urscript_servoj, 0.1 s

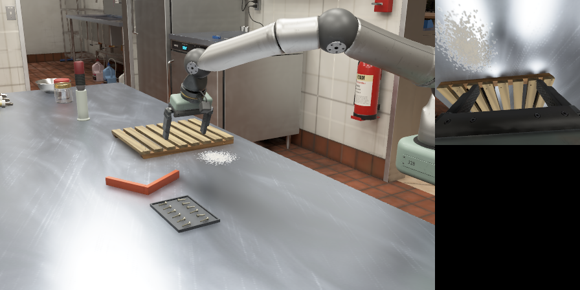R joints 7 65 -55 67 38 52 37, 593 -446 75, 1 -38 -92, 100 1 1, 110. Torso joints 445. Base. Camera 1175 767 455, -47 -83 -30, -87 49 0
servoj([0.1270, 1.1405, -0.9531, 1.1643, 0.6622, 0.9133, 0.6378])
rq_move(0)
set_torso([0.445])
set_base([0.000, 0.000, 0.0000])

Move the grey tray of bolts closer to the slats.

servoj([0.0627, 1.1550, -0.9681, 1.1393, 0.6890, 0.9939, 0.6925])
set_torso([0.446])
